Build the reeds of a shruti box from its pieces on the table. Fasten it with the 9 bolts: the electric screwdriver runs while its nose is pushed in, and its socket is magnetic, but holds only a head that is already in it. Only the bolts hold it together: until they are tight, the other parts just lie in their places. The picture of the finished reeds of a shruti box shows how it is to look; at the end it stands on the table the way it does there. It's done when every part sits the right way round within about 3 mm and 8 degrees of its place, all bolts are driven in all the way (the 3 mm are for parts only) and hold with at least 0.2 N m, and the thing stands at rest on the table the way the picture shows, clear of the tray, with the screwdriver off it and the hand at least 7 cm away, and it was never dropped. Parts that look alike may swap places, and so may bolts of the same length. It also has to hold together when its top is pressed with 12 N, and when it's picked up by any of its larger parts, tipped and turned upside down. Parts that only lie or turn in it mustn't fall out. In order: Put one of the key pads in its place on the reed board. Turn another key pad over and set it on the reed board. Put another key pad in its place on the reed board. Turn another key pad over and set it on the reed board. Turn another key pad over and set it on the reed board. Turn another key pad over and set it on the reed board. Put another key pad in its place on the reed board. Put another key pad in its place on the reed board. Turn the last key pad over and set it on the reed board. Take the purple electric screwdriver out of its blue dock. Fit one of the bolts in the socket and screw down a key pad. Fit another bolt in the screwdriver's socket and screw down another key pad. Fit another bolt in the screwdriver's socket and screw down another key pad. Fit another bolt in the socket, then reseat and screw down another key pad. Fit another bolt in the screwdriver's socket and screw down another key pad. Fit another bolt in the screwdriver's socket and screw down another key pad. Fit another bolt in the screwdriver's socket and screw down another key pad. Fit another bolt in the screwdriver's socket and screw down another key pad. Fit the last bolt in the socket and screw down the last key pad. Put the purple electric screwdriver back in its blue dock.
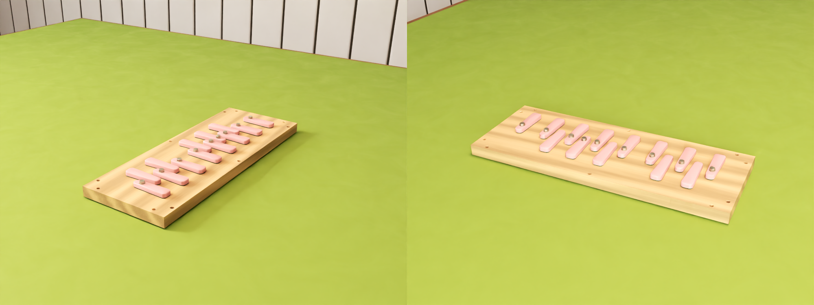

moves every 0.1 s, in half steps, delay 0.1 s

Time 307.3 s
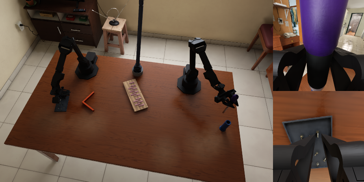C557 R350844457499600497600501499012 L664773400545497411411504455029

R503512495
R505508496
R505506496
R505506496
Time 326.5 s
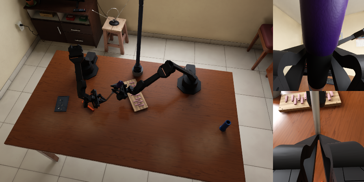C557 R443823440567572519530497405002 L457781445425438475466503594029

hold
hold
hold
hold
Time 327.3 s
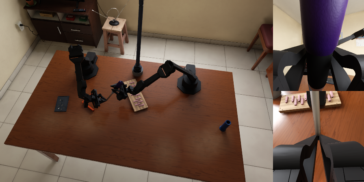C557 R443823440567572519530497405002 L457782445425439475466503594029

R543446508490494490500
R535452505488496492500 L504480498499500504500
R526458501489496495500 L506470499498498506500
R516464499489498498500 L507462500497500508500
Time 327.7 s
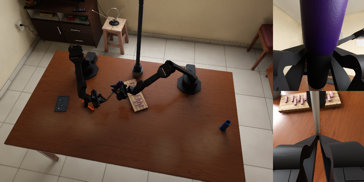C557 R443823440567572518529497405002 L458781444425438475466503594029

R507470497491498499500 L508454503496500509500
R507470497
hold
hold
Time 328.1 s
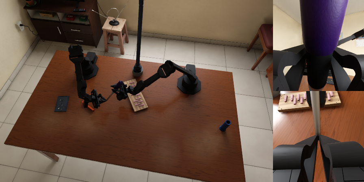C557 R443823440566573518530496405001 L458781445425438475466503594029

hold
hold
hold
L509452501
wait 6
R507470497492498497514
R507470497492498497512
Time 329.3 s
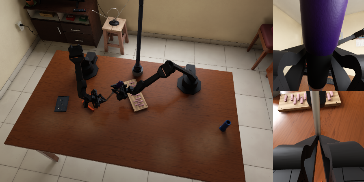C557 R443823440566573518530496405001 L457781445425438475466503594029

hold
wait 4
L509452501
hold
hold
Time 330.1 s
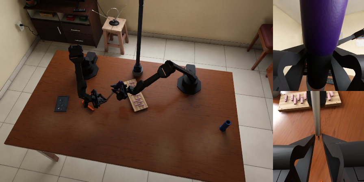C557 R443823440566573518530497405013 L457781445425438475466503594029

hold
hold
hold
hold
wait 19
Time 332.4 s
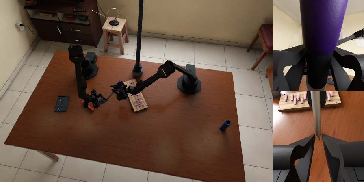C557 R443823440566573518530496405013 L457781445425438475466503594029

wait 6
R499484494 L512444504
R487506494496500499503 L520434506498500511500
R499516494496498502500 L523426516498502506500
R526522498497494505494 L527416531500504500500
R566520509495488507500 L529410546503508492500
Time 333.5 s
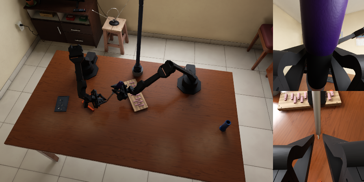C557 R442825440566573518531496405016 L458783445423441475466503594029

R611510525493482507496 L529418564504512483500
R640502540492478509500 L534432577507514476500
R650500550490478508500 L547444581509514470500
R644498555490478508500 L559454580510512468500
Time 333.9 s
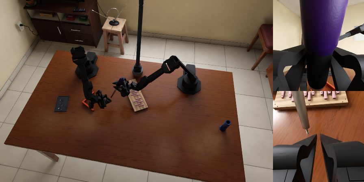C557 R457829445560577523539497408006 L461780453414455476471504596029

R637494558489478505497 L570464578508512467500
R631492563489480505500 L578474573507512468500
R628494568488480504500 L583484569507512468500
R618498569489484502500 L581492563506510473500
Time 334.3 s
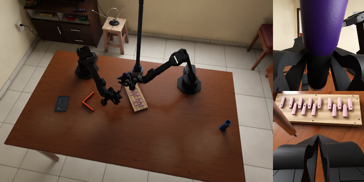C557 R477831455553580527549497413000 L471783464404478480478505598029

R602502563490486500500 L573498553505508479500
R578506549494490498500 L555504543501504488500
R552514533 L537510530501502496500
R532514520 L523506523
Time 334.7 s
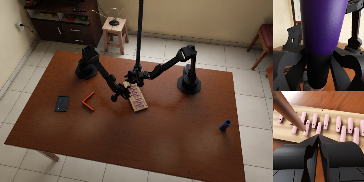C557 R492834466549582529556496417000 L481790471402495483483505598029

R522506510498500496500 L513490516
R514502507 L508480510
L503476507
hold
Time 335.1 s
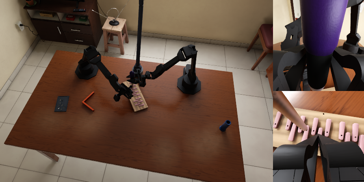C557 R494837467549582528556495417000 L483793473402496483483504598029

hold
hold
hold
hold
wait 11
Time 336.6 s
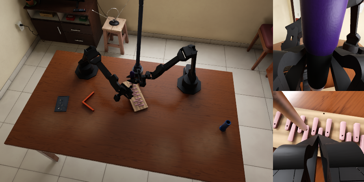C557 R494838467549582528556495417000 L483793473402496483483504598029

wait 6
R508494503 L500480507498502506500
R507500505 L500488510498504506500
R508506506 L501494513
R508512506 L503498514
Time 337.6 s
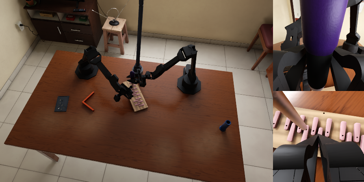C557 R495839467549582528556495417000 L483795474401496484484505599029

R511510505 L502494511
R510506507 L502490511
hold
hold
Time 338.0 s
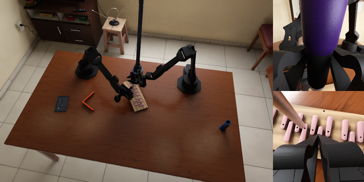C557 R495841467550582528556495417000 L484797475401496484484505599029

hold
hold
hold
hold
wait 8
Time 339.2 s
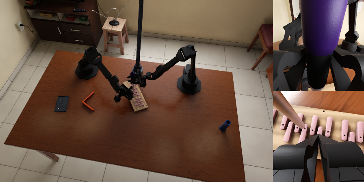C557 R495841467550582528556494417000 L484797475401496484484505599029

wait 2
L499480504
L501482506
L503486507
L502488508
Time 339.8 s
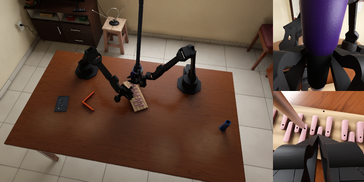C557 R495841467550582528556495417000 L484797475401496484484504599029

hold
hold
L499480504
hold
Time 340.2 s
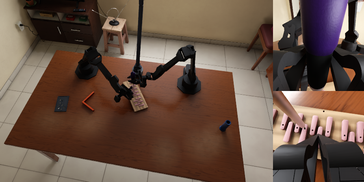C557 R495841467550582528556495417000 L484798476401496484484504599029

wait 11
L496476499
L494474498
L491472496
L490470493
hold
L491468492
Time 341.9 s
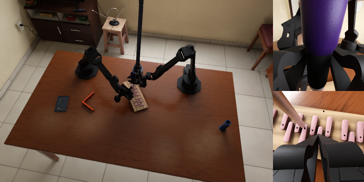C557 R495841467550582528556495417000 L484799476401497485485505599029

hold
hold
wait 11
L493470495
L493472495
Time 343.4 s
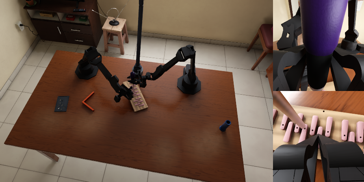C557 R495841467550582528556495417000 L484799476401497485485505599029

L493474495
L493474495
hold
hold
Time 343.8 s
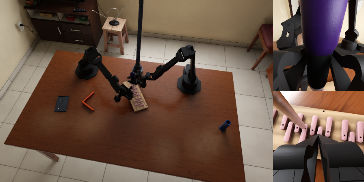C557 R495841467550582528556495417000 L484799476401498485485505599029

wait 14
L497472498
L498476499
L500480500
L502482501
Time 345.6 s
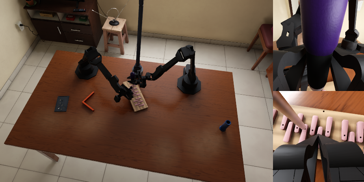C557 R495841467550582528556495417000 L484799476401497485485505599029

L503486502
L501486503
L501486503
hold
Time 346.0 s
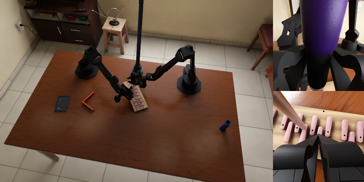C557 R495841467550582528556495417000 L484800475401496484484504599029

hold
hold
L498482503
hold
hold
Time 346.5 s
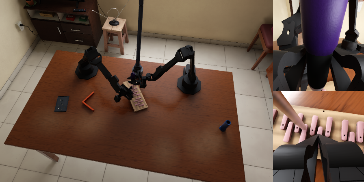C557 R495841467550582528556495417000 L484800475401496484484504599029

hold
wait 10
L498486503
R505498506 L498492503498500503500
R504500505497496501500 L498502503499500502500
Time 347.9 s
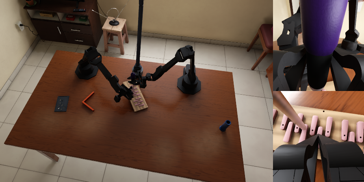C557 R495841467550582528556495417000 L484800475401496484484504599029

R503502507 L499512502499500497500
R503504507 L501518503
R501506506 L501522503499500494500
L502522504
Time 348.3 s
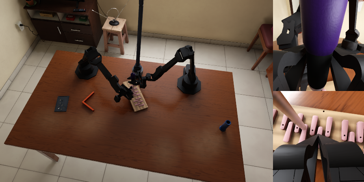C557 R495841467550582528556494417000 L484801475401496484484504599029

hold
hold
R501506506499498502500
L501520503
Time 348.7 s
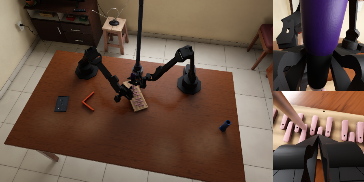C557 R495841467550582528556494417000 L484802476401496484484505599029

hold
hold
L501520503
hold
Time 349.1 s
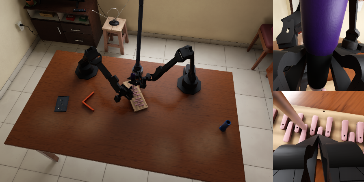C557 R495841467550582528556494417000 L484802476401496484484505599029

L501522503
hold
hold
hold
